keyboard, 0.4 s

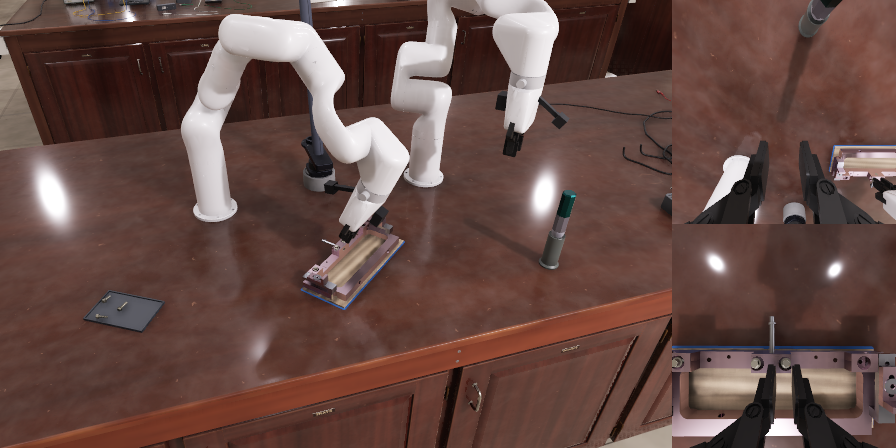R 31 753 1032, -32 92 23, 54 -2 84, 16. L 431 569 1142, 0 100 0, -55 0 -84, 30. Camera 839, 0 58 82, 100 0 0

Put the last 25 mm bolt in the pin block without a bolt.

R> a57 r33 s22 k4 q12 l7 z4
